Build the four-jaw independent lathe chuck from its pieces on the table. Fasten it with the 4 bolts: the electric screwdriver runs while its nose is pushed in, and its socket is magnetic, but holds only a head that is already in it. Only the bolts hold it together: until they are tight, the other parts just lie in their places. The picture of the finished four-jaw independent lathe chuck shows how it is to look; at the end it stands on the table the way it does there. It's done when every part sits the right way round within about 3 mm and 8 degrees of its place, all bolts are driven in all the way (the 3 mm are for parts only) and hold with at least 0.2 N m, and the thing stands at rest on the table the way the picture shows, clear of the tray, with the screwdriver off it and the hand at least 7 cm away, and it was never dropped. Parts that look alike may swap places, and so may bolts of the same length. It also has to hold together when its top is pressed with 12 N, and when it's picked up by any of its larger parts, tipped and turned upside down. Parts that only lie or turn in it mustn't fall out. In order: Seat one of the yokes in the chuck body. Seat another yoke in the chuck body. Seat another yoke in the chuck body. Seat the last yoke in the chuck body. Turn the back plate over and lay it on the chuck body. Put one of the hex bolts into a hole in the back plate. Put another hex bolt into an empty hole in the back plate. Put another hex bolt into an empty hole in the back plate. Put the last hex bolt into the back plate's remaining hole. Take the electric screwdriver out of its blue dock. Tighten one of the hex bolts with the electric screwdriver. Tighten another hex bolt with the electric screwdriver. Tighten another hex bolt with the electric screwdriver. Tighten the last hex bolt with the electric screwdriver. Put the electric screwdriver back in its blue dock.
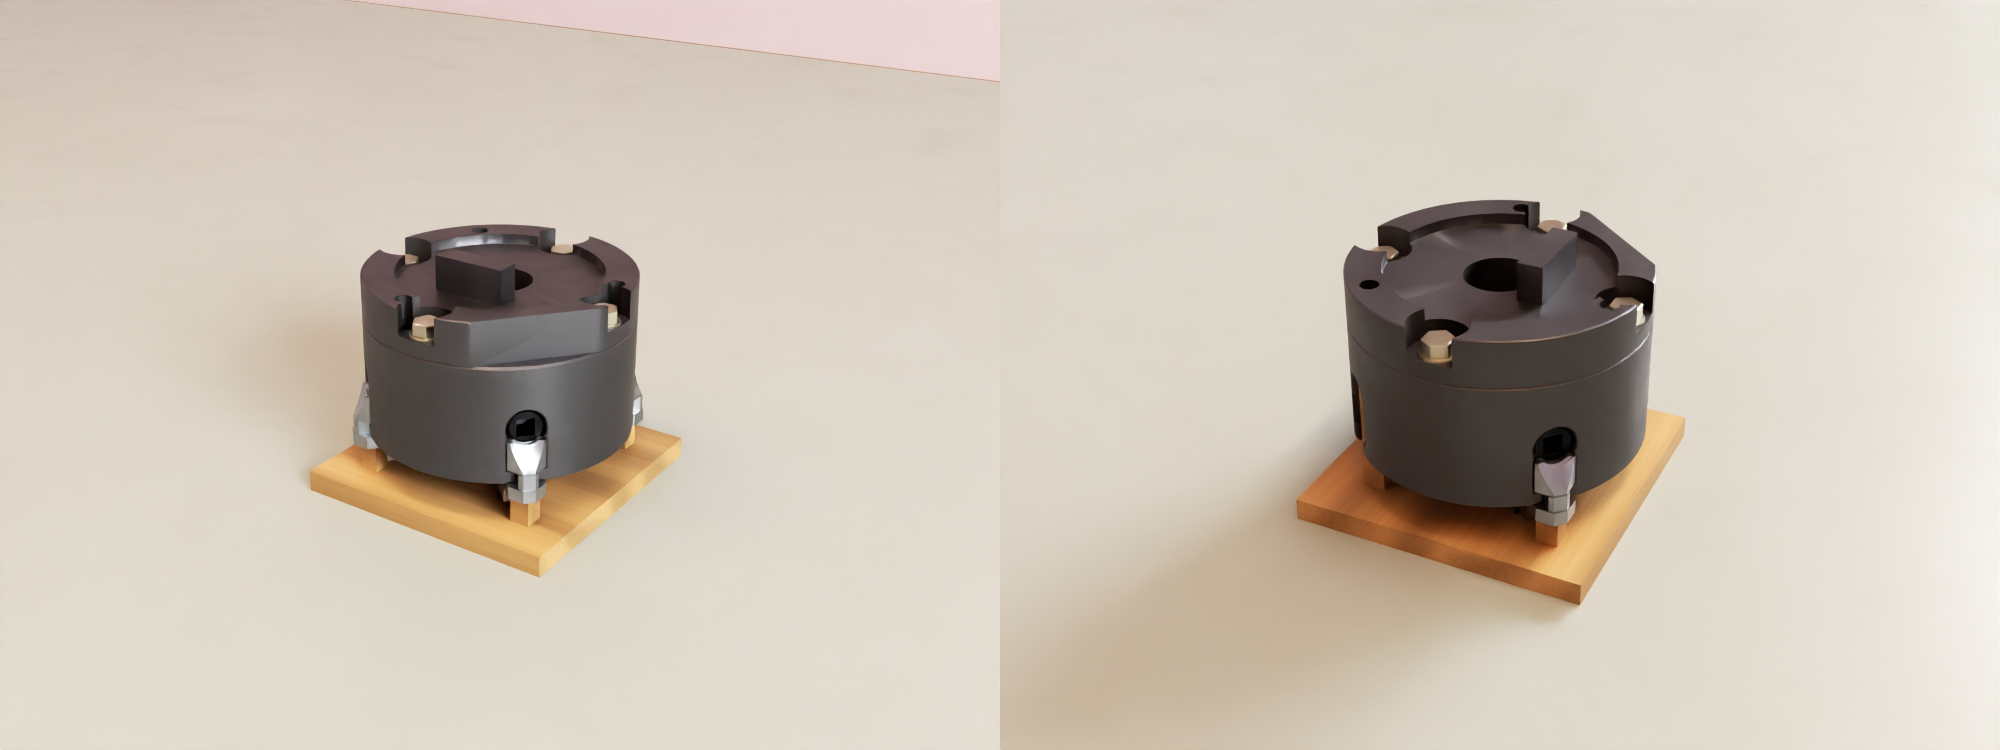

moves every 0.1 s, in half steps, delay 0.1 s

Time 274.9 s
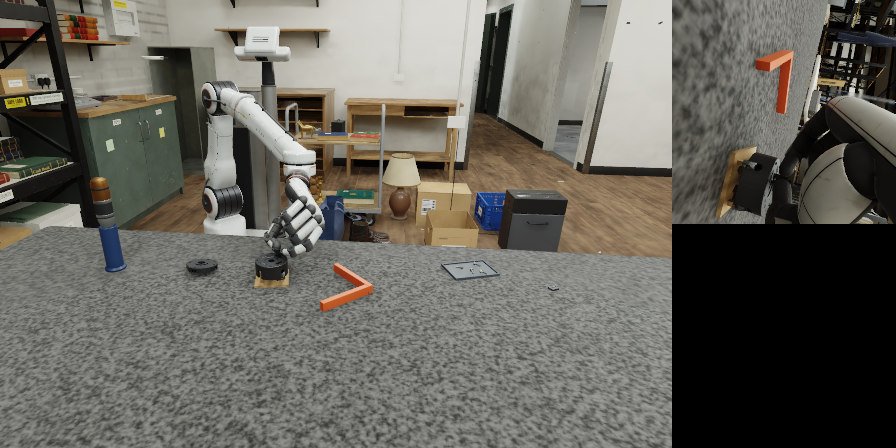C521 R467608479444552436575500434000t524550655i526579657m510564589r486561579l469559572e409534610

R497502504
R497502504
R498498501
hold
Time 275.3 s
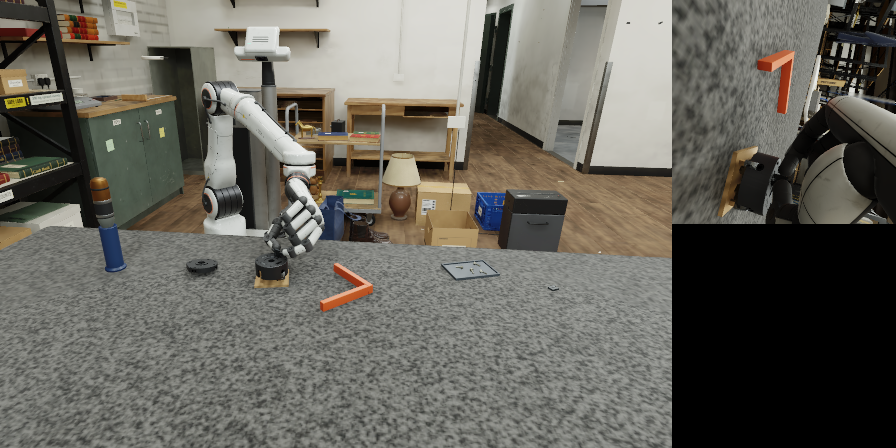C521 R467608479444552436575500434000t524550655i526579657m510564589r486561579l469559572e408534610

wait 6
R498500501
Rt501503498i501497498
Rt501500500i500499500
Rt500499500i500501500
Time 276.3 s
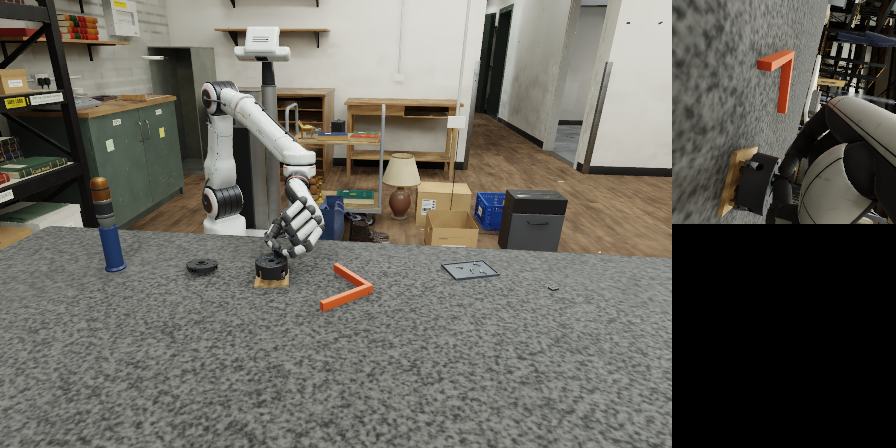C521 R467608479444552436575500434000t524550655i526579657m510564589r486561579l469559572e409534610

Rt500498500i500502500
Rt500498500i500503500
Rt500499500i500504500m500498506r500498505l500498504
Rt500497500i499506500m500499508
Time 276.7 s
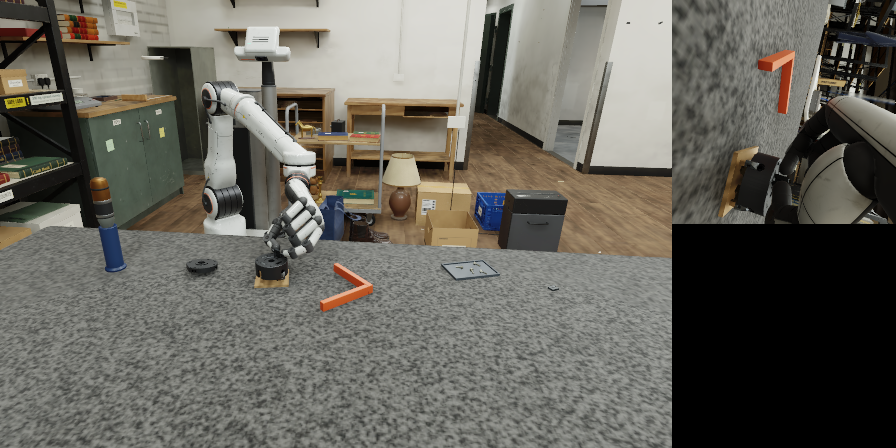C521 R467609479444552436575500434004t524548655i526582657m510563590r486560580l469559573e409534610

Rt500497500i499506500m499501510r500498510l501497508
Rt500497500m499500509r500498507l501498506
Rm499499507r500500505l501500505
Rm500499505r500500503l500500502
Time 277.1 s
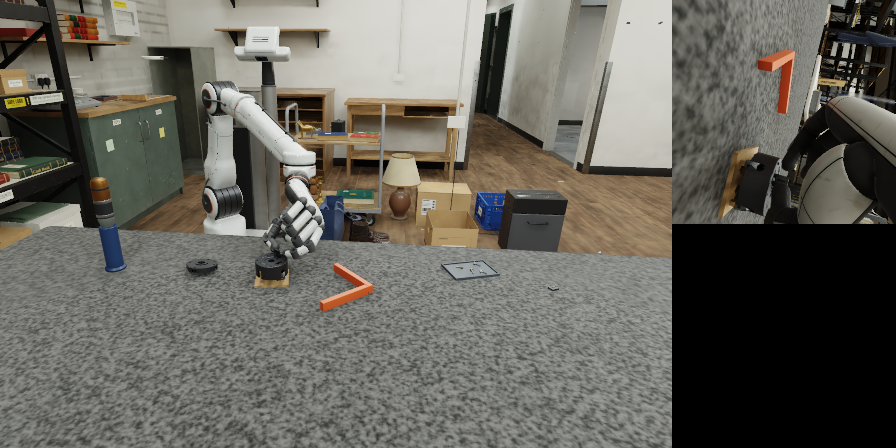C521 R467608479444552436575500434009t524545655i525589657m509562602r486558590l470556581e409534610

Ri500500499r500500503l500500503
R496498500503500496500m500500502
R495498498507500492500r500499502
R492496498514498484500l501500501
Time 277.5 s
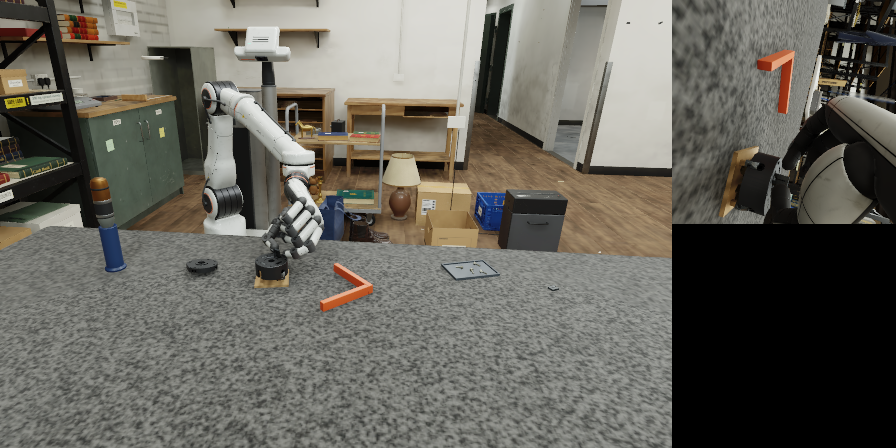C521 R467609479445555437575500434009t524545655i525589657m509562605r486557593l469556584e408534611

R489496497521498475500
R488494495522498470500
R490494494522498470500
R491494496522498473500
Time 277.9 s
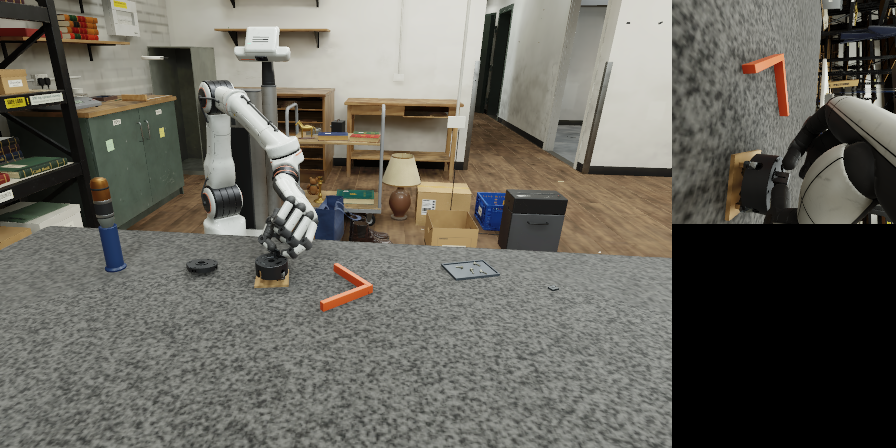C521 R466609478458574447576496435009t524545655i525589657m509562605r486557594l470556584e405534613

R494496497517498477500
R495496498511498483500
hold
hold
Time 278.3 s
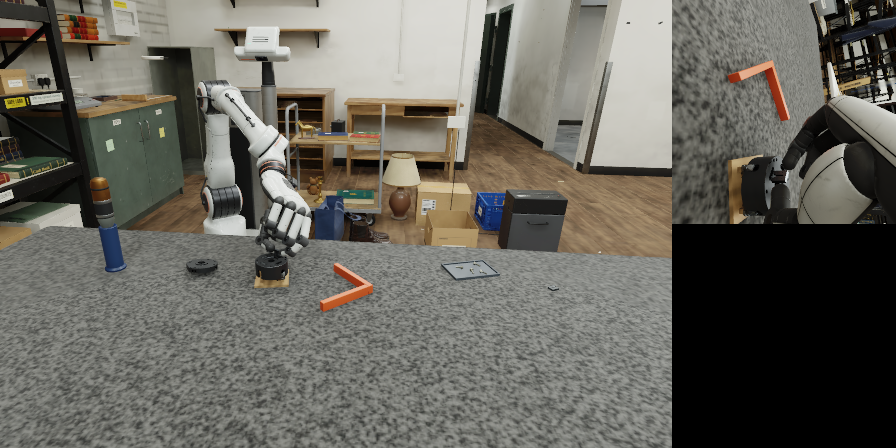C521 R465609478468583454576493435009t524545655i525589657m509562605r486557594l470556584e404534613

hold
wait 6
Rt500505500i500495500
hold
Ri500495500
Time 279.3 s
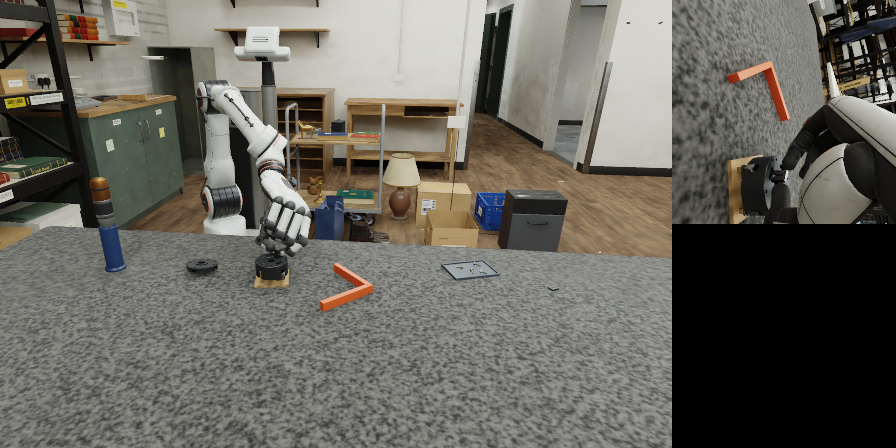C521 R465609478468583454576493435006t524547655i525587657m509562605r486557594l470556584e404534613

Rt500503500i501495500
Ri501495500
Rt500503500i501494500
Rt500501498i500497498
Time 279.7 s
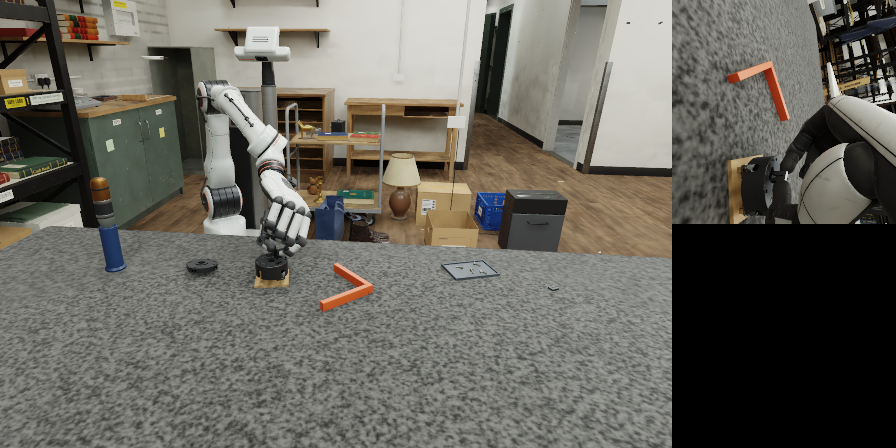C521 R465609478468583454576493435000t524550655i526582658m509562605r486557594l470556584e404534613

Rt501507496i501492495m500500496r500501497l500500497
Rt502513493i502487492m500500495r500500496l500500496
Rt502514493r500500496l501500496
Rt502515493i503486493m500500495r500500496l501501496
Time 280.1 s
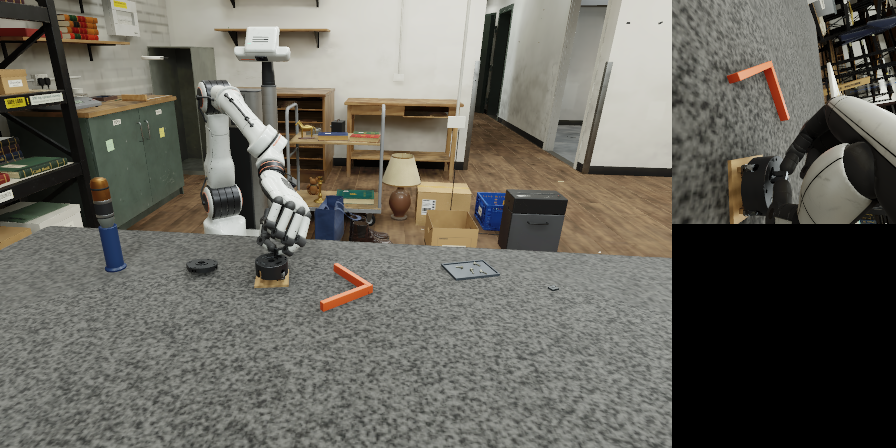C521 R465609478468583454576493435000t524551654i526580656m509562601r486557590l470556581e404534613

Rm500500496r500500496
Rm500500496r500501496l500501497
Rm500500496r500501496l500501497
Rm500500496r500501496l500501497
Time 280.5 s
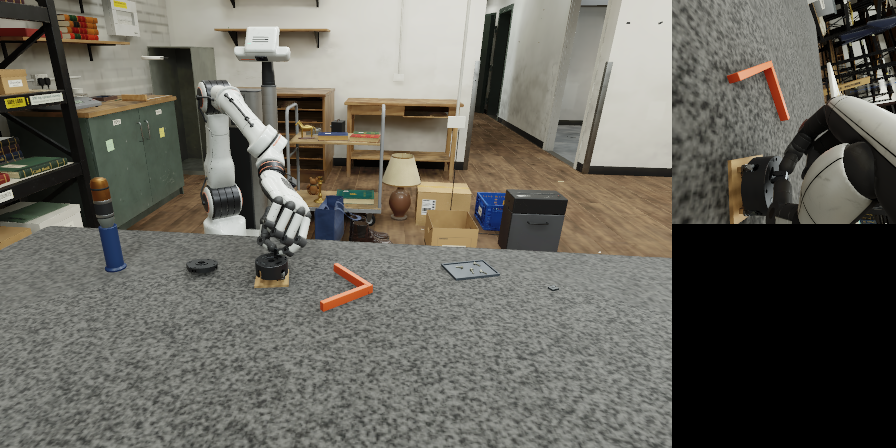C521 R465609478468583454576493435000t524551654i527580656m509562595r486558585l470557577e404534613

R498498501496502502500m500500496r499501496l500501497
R501498502490502507500m500501496r499501497l500501497
R504500503484502513500r499501497
R504500503481502515500m500502498r500502498l500501498
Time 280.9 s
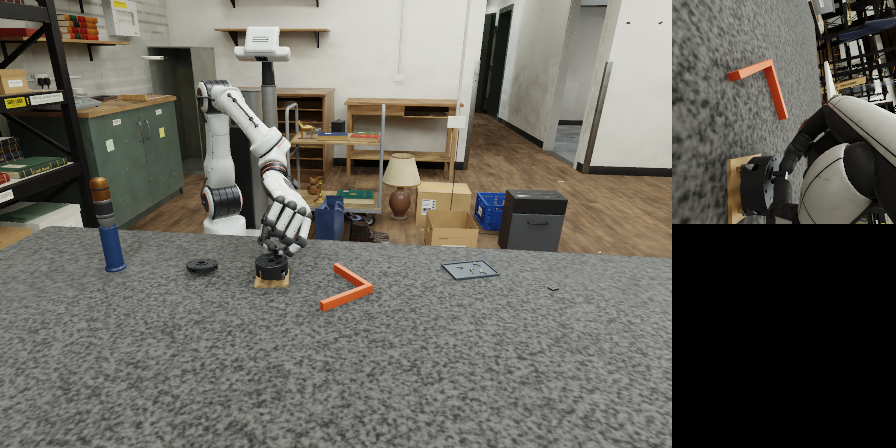C521 R465609478464578449575492435000t524551654i527580656m509563590r486559581l469559573e404534613

R505500504477502517500t503515494l500501499
R506502506476500519500r500502499
R506500506478500518500
R503500505483500516500
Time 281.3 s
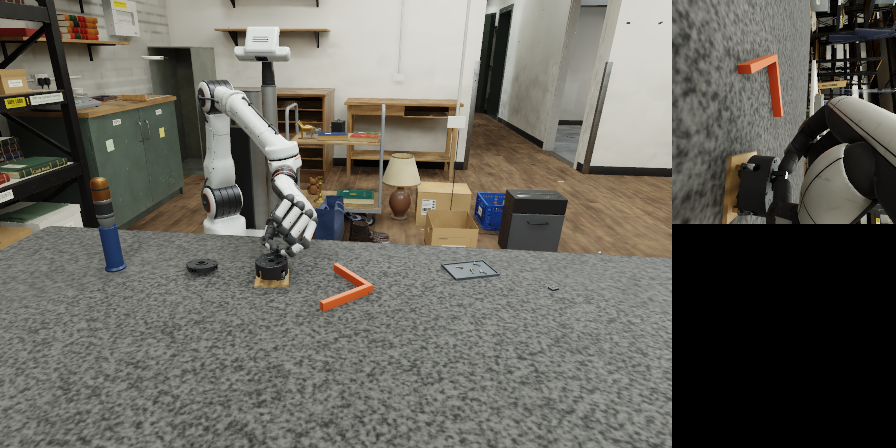C521 R466608478455565439576491435000t524551654i527580656m509564589r486560580l469560572e405534613

R500500504490500510500
hold
hold
hold
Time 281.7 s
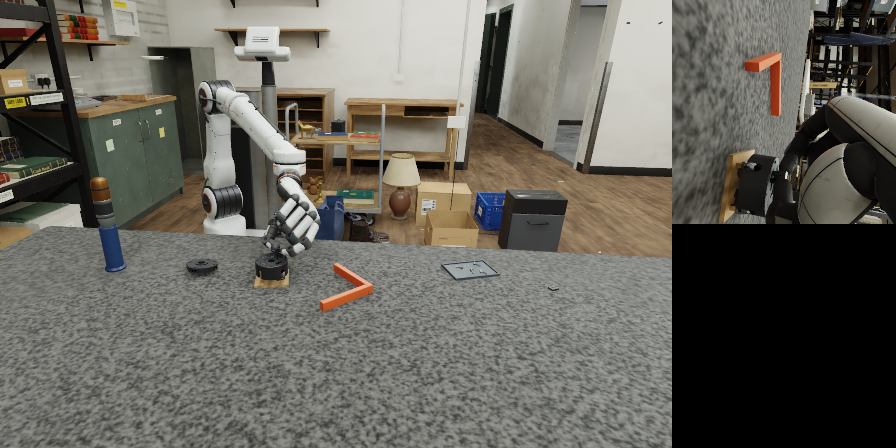C521 R466608478452558435576491436000t524552654i527580656m509564589r486561579l469560572e405534613

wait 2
R498500501
R498502501
R500502500
R503502501
hold
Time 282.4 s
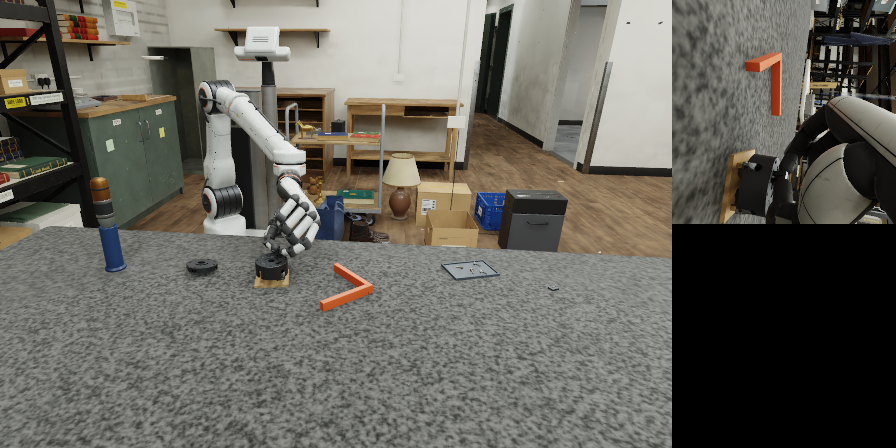C521 R467608478452558435576491436000t524551654i527580656m509564589r486561579l469560572e406534613

R499502503
R497500504t504515493
R497500504
R497500504
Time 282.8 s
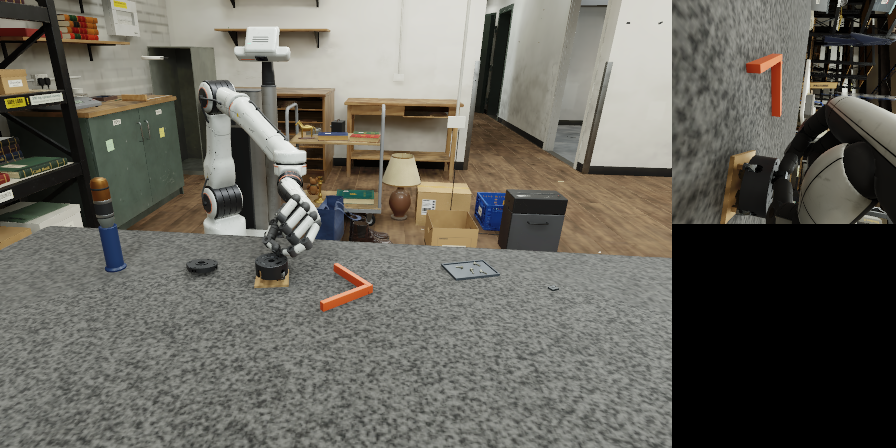C521 R467608479452558435576491436000t524551654i527580656m509564589r486561579l469560572e405534613

R499500503
R503500501502500499500
R502498499504500495500
R500498500509500491500
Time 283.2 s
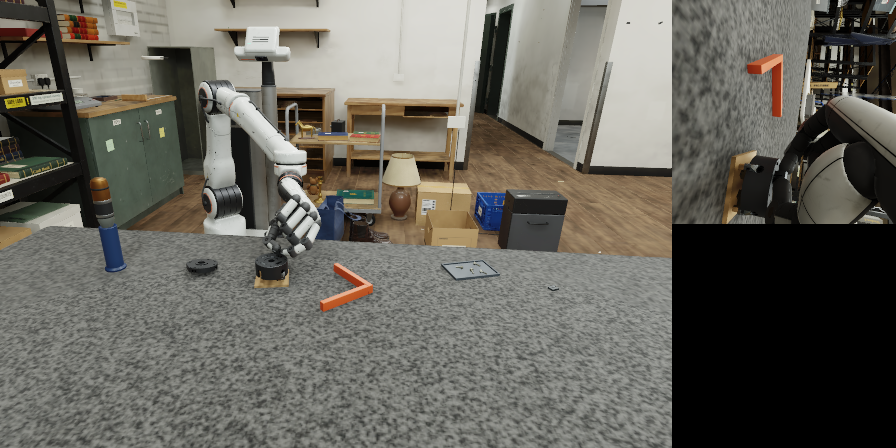C521 R467609479452559435576492436000t525551654i527580656m509564589r486561579l469560572e405534613

R497498499514500488500
R497498499516498487500
R496498500512496489500
R496498500510496490500
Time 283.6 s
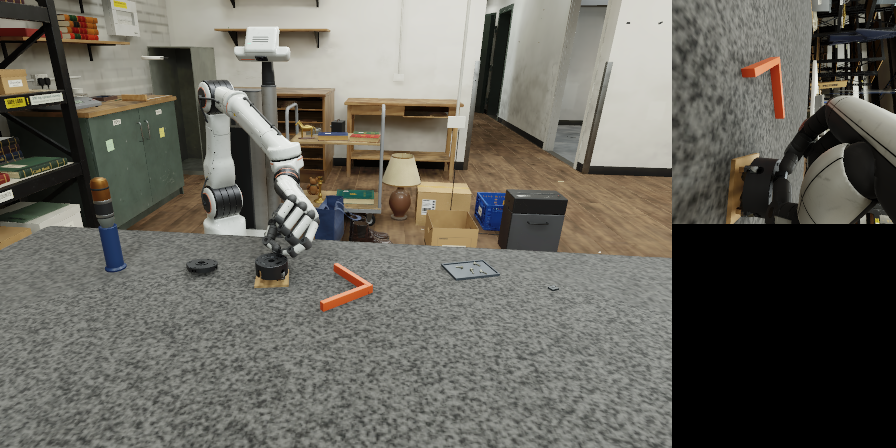C521 R467609479458569441576492436000t525551654i527580656m509564589r486561579l469560572e404534614

R497498499509502491500
R499498498505506493500
R501500497504508495500
R499500498504504495500
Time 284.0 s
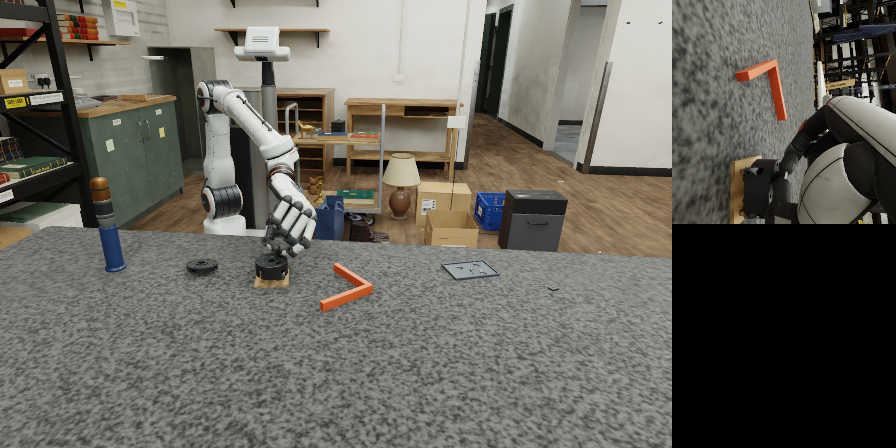C521 R467609479461574446574491434000t525551654i527580656m509564589r486561579l469560572e405534613

R499498498504498495500
R497498499508496494500
R496500500510498490500t503515493
R495500498515500485500
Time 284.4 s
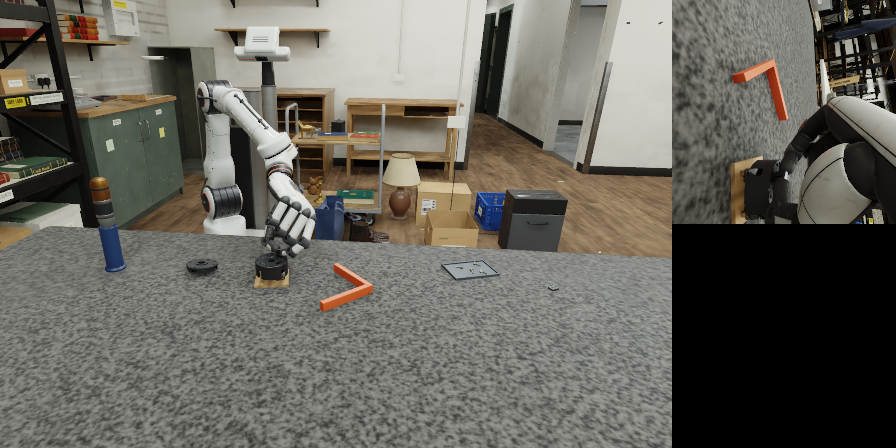C521 R467610479464579450575492434000t525551654i527580656m509564589r486561579l469560572e404534613

R495500496518500483500
R494500494517500484500
R495498496512500489500
R496498497508500494500
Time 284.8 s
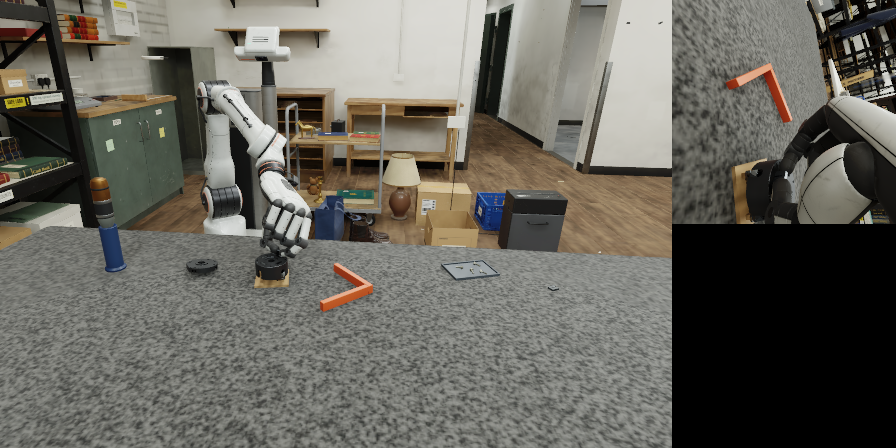C521 R466610478473588460574492433000t525551654i527580656m509564589r486561579l469560572e405534611

R495500498
R496500500498500501500
R497502499495500503500
R498502501492500506500
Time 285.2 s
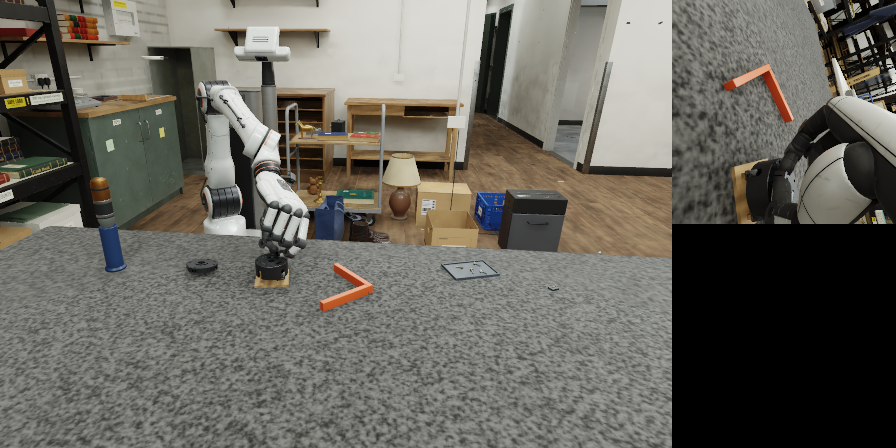C521 R466611478474588461574492433000t526551654i527580656m509564589r486561579l469560572e405534611

R502502504488500511500
R502502504489500508500
hold
R498502501498500501500
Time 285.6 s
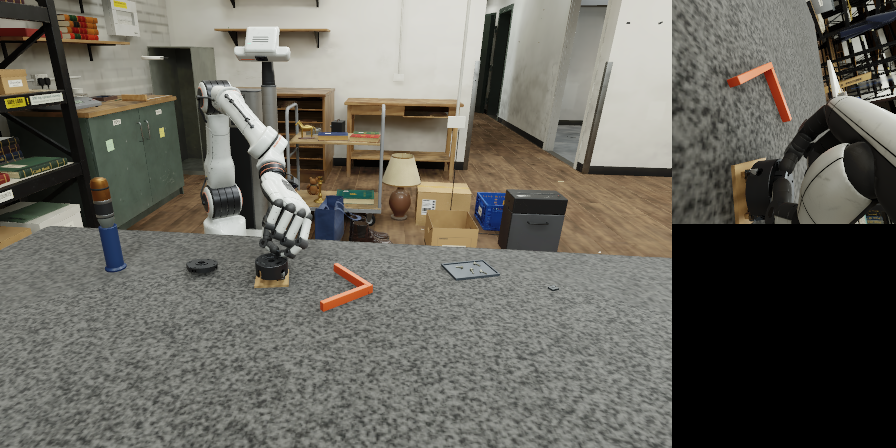C521 R466610478470584455574491434000t525551654i527580656m509564589r486561579l469560572e404534612

hold
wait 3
Rt503514494
Rt501507498i500493497
Rt500499500i500499500
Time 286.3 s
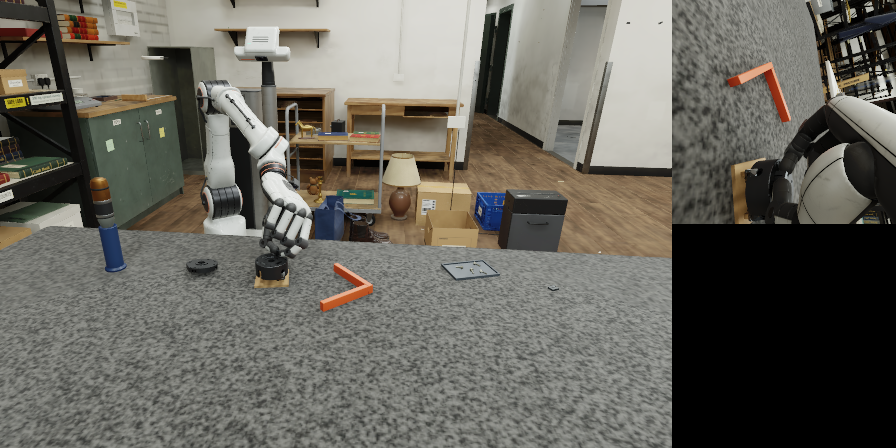C521 R466610478469584455574491434000t525551654i527580656m509564589r486561579l469560572e404534612

Ri500501500
Rt501498500i501501500
hold
Rt501500500
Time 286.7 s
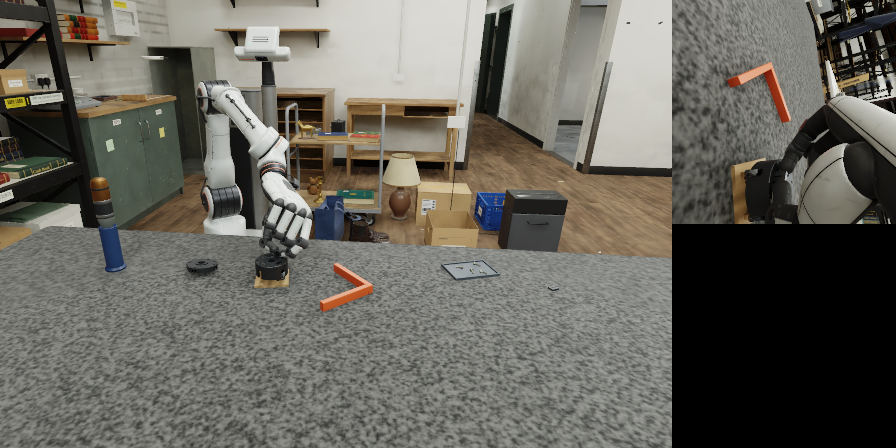C521 R467610478469584455574491434002t524549654i527582657m509564589r486561579l469560572e404534612

Rt501498500i500502500
R496500502
Ri499503499
Ri499501500
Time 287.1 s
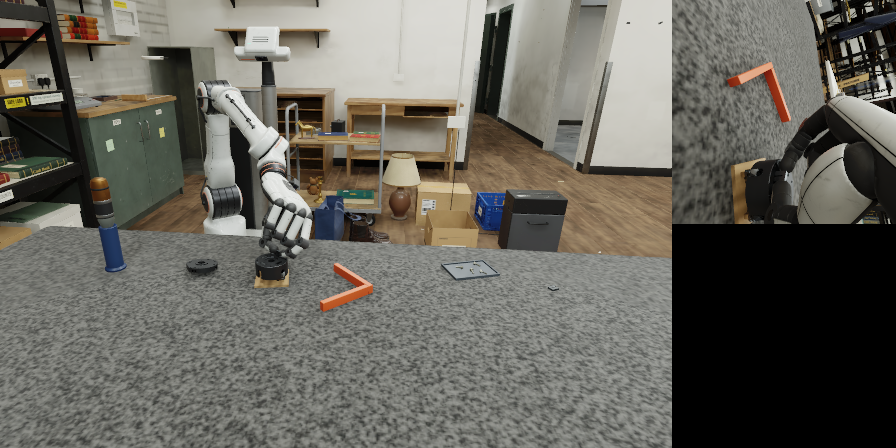C521 R466610478469584455574491434004t525548653i527583657m509564589r486561579l469560572e404534612

Rt500496501i500502500
Rm500500501r500499501l500500501
R498498501
R500496500
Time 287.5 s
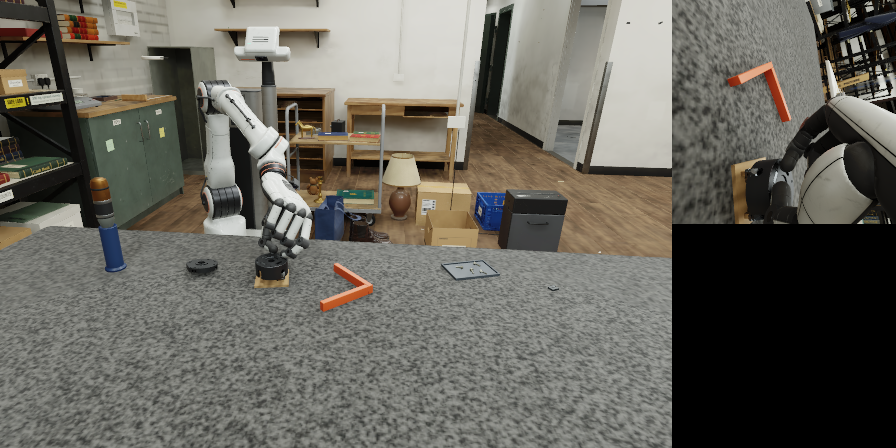C521 R466610478469584455574492434007t525546653i527586656m509564590r486560580l469560573e404534612

R500492500t501497501
R497486499502500499500t501499501
R496480500505500497500t500501500i499502500m500498506r500498505l501498504
R496474500508500494500t499502500m500499508r500498508l501497508
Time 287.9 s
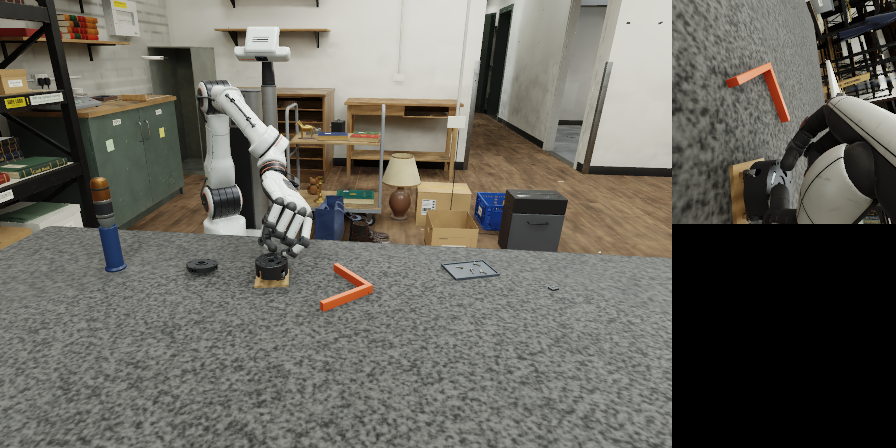C521 R466609478469584456574492434010t526544655i527586656m509564590r486560580l469560573e404534612

R496474502510500490500t499501500i499502500m500500508r500499508l501497508
R497474504512498489500i499501500m500500508r500499508l500498506
R497480504511498492500m500499507l500499504
R499484503510498493500m500500503r500499504
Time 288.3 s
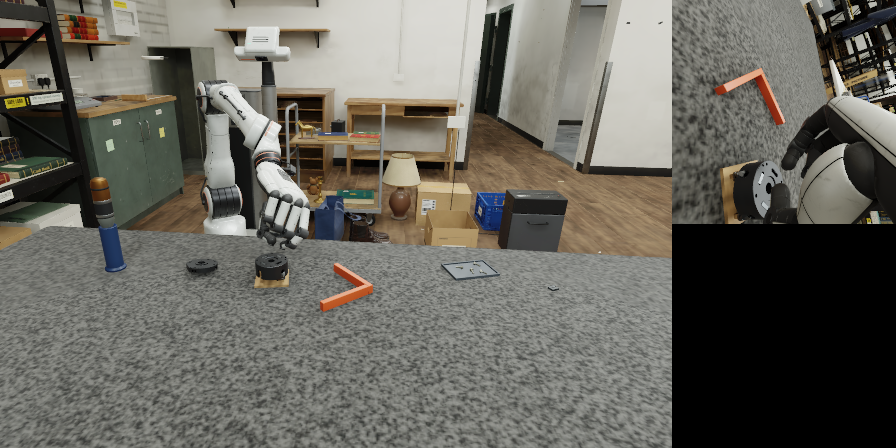C521 R466604479475589463574493434009t525545655i525588656m509562601r486557591l470556582e404534612

R498490501506500494500m500500503
R498496501
hold
hold
